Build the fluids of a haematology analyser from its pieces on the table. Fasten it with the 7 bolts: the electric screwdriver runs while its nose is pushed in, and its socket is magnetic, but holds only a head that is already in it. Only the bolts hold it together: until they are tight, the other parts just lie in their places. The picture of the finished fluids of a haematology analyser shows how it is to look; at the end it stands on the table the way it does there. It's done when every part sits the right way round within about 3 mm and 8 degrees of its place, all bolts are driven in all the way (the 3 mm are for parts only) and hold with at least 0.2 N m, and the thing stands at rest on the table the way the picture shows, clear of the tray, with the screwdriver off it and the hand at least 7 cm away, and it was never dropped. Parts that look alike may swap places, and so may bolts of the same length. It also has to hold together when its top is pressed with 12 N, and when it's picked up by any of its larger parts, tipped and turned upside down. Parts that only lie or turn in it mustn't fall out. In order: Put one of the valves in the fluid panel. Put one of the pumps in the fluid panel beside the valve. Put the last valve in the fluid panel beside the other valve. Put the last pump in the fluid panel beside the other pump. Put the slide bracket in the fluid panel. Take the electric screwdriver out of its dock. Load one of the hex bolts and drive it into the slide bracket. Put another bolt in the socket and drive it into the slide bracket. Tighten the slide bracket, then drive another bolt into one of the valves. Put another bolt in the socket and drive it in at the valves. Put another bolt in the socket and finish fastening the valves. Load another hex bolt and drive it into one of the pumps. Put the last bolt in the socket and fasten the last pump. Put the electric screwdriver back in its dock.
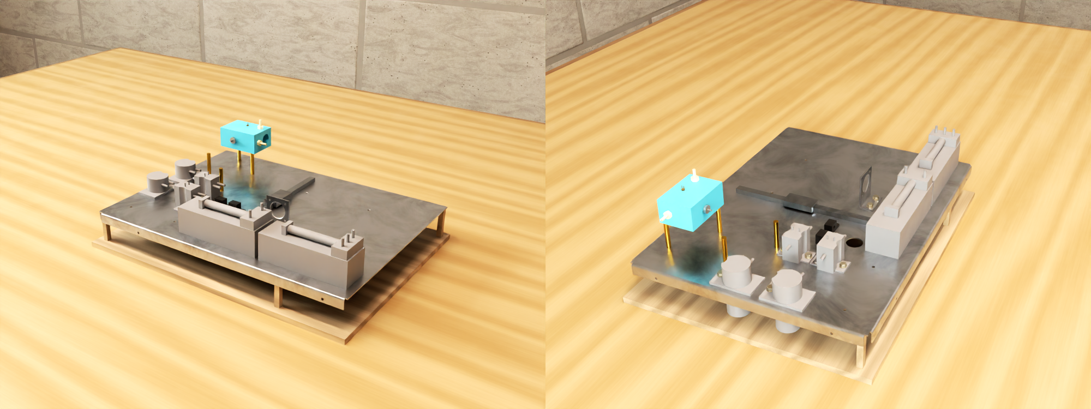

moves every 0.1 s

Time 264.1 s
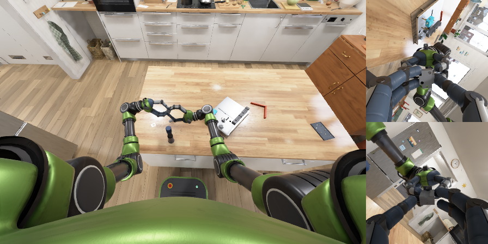C560 R481663358405470513532418547031t500475645i512524647m488523647e550652274 L473660359595530489532413537019t500519645i512483646m488482646e436653275

Rt500501500i500498500m500498500
Rt500510500i500494500m500494500
Rt500511500
Rt500505500i500494500m500494500
Rt500502500i500494500m500494500
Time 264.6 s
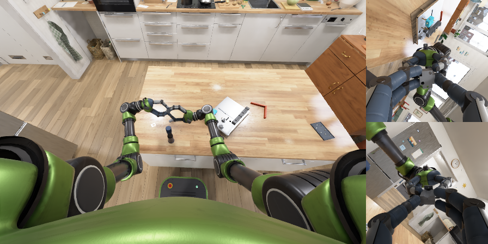C560 R481663358405471513532418547021t500481646i512519647m488519647e550652274 L473660359595530489532413537019t500519645i512484646m488483646e436653275

Rt500503499i500498499m500497499 Lm500503499
Rt500507498i500497499m500496498
Rt500507498i500498499m500497498
hold
